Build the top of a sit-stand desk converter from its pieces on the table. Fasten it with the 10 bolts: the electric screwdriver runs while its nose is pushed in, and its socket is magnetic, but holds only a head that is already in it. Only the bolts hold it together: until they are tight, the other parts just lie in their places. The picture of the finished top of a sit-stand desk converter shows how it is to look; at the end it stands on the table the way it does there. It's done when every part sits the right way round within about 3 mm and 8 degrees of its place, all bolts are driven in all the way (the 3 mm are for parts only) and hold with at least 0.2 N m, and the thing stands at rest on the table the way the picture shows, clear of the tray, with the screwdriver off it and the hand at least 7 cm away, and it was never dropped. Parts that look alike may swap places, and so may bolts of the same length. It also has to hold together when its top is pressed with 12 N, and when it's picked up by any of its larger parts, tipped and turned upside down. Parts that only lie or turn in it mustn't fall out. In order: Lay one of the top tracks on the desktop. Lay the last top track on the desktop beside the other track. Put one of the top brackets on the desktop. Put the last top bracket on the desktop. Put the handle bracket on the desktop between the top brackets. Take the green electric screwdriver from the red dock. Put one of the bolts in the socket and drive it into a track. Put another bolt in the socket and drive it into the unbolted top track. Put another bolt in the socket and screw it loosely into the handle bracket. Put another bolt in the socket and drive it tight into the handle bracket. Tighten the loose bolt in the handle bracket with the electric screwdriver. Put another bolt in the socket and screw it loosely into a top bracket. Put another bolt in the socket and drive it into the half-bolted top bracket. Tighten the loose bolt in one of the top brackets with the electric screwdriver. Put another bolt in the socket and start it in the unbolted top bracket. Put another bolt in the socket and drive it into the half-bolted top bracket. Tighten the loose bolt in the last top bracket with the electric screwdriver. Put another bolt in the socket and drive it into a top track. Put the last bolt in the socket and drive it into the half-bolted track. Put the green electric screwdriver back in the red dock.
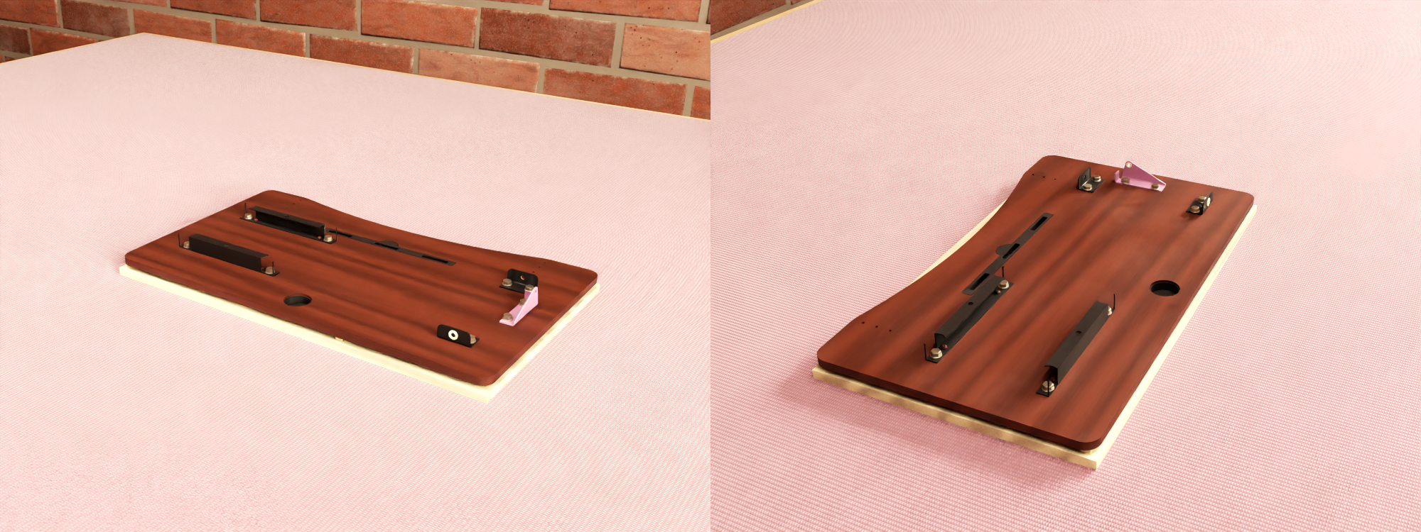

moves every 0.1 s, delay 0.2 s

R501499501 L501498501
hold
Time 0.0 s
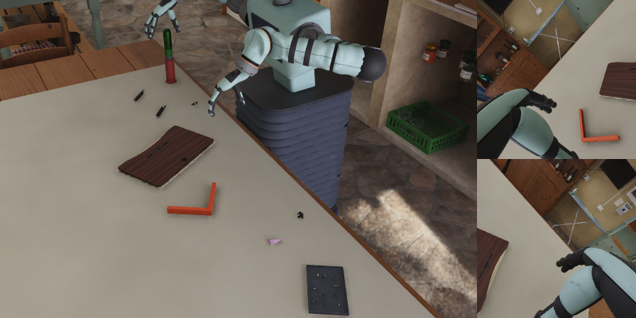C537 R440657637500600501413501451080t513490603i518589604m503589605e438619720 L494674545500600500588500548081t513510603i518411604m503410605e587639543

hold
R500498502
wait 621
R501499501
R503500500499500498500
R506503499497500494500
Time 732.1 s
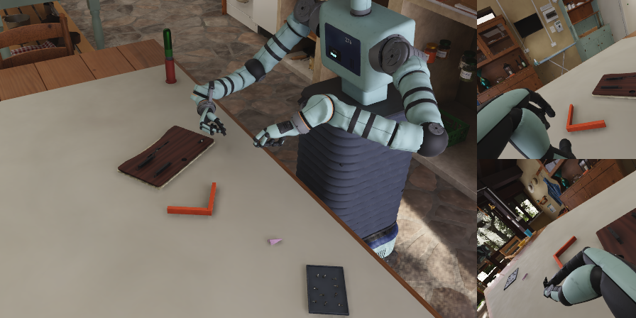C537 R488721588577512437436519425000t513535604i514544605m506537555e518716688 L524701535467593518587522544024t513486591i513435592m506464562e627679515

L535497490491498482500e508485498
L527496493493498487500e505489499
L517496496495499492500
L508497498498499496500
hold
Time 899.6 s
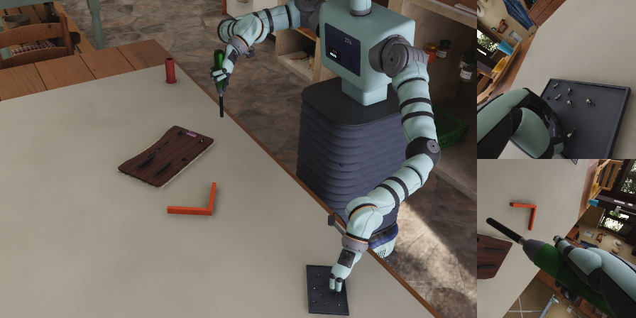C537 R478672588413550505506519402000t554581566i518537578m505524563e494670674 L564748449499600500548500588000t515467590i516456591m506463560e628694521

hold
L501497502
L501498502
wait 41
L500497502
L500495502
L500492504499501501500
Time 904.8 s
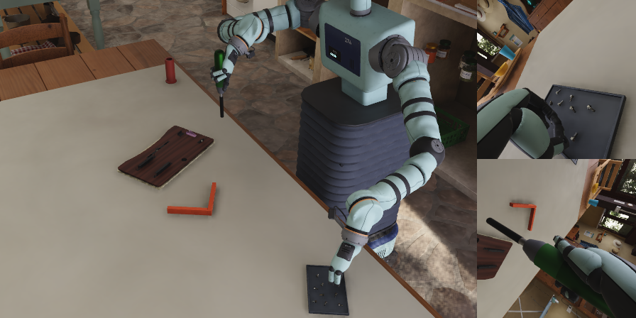C537 R478672588413550505505519402000t554581566i518537578m505524563e494670673 L563744451498600498550503587000t514467590i516456591m506463560e632694521

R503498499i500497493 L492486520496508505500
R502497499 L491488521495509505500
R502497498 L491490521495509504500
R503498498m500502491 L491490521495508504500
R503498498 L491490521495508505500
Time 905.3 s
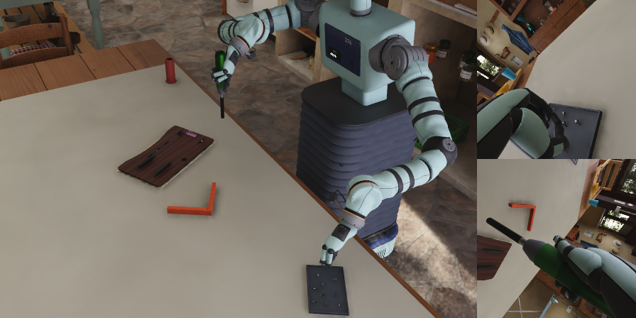C537 R478672587413550505505519402000t554581566i518537578m505524563e494669672 L558737460489599490561514578000t514467590i516456591m506463560e640694522

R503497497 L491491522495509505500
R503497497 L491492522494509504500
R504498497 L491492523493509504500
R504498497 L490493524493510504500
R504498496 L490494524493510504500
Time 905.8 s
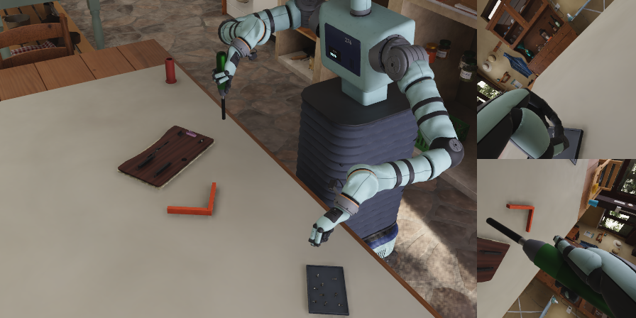C537 R479672584413550505505519402000t554581566i518537578m505524563e495669670 L552733471480596482571527565000t514467590i516456591m506463560e646696525

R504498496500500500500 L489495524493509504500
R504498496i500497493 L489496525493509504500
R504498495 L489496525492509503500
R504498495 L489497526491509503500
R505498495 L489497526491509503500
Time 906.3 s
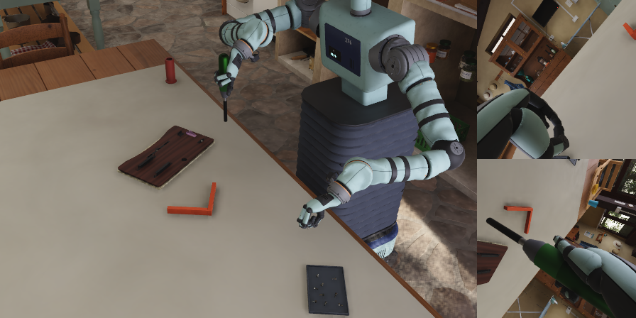C537 R481672581413549505505519402000t554581566i518537578m505524563e496669666 L546730484469591473579541547000t514467590i516456591m506463560e649701528

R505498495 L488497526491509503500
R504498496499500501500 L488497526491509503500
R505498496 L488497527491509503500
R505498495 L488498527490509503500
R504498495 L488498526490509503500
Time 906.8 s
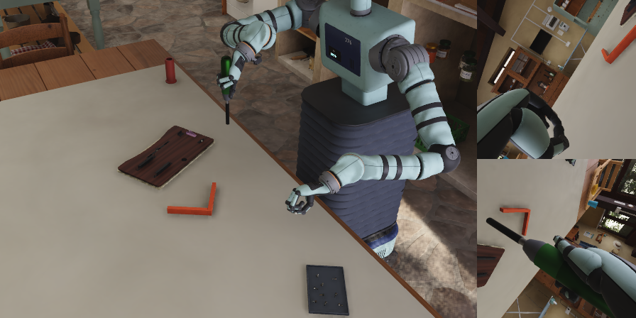C537 R483672578413549505505519402000t554581566i518537578m505524563e497669663 L539729497459584464582551525000t514467590i516456591m506463560e649707533

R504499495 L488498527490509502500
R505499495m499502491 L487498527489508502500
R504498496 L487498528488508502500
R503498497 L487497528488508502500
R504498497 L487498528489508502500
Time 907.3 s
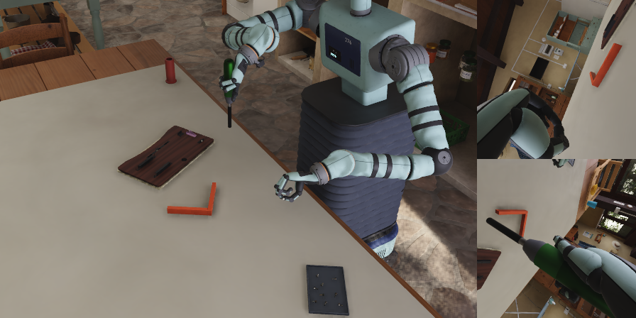C537 R485673574413548505505519402000t554581566i518537578m505524562e499669659 L532729511449574456582557501000t514467590i516456591m506463560e646713538

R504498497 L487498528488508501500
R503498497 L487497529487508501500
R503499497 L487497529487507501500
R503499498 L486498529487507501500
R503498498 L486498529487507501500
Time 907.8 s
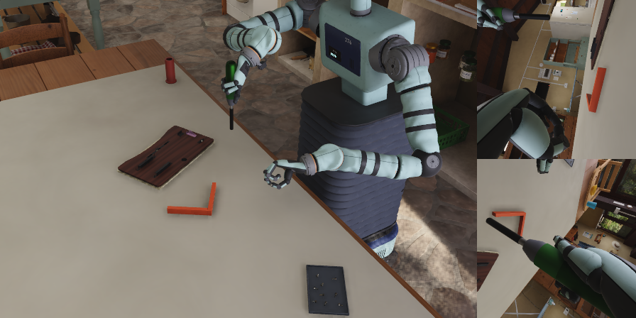C537 R486673571413548505505519402000t554581566i518537578m504524562e500668657 L524728526440561448579556475000t514467590i516456591m506463560e641718542

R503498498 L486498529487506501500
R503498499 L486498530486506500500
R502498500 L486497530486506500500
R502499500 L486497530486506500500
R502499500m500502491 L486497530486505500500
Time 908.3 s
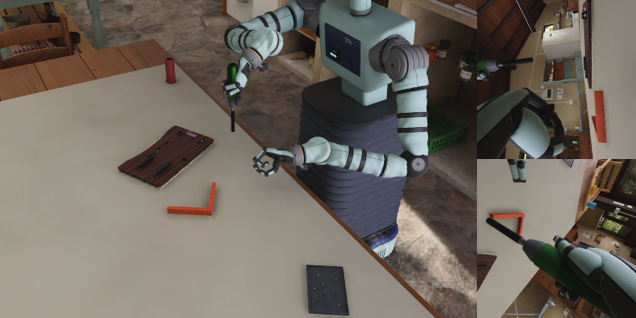C537 R488673569413548505505518402000t554581566i518537578m504524562e501668655 L515728541433546442574548452000t514467590i516456591m506463560e634723547

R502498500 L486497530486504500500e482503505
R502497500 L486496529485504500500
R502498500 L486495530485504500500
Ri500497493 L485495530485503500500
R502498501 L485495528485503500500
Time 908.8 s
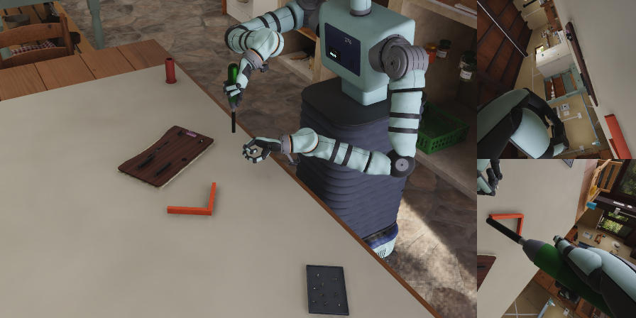C537 R488674568413548505505518402000t554581566i518537578m505524562e501668654 L507726557428529437569532435000t514467590i516457591m506463560e625725551

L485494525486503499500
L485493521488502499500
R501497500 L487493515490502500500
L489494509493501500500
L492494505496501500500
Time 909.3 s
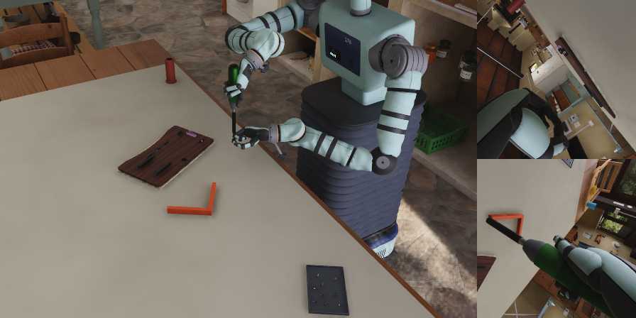C537 R488674568413548505505518402000t554581566i518536578m505524562e501668654 L498724571425512435566512426000t514467590i516457591m506463559e613726554

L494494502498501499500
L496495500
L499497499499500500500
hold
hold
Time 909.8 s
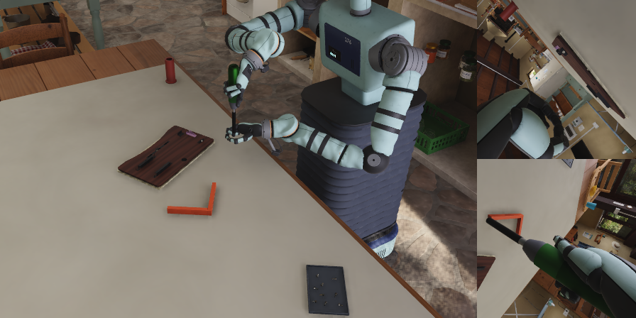C537 R488674568413548505505518402000t554581566i518536578m505524562e501668653 L493721573424508436565505424000t515467590i516457591m506463559e607724554

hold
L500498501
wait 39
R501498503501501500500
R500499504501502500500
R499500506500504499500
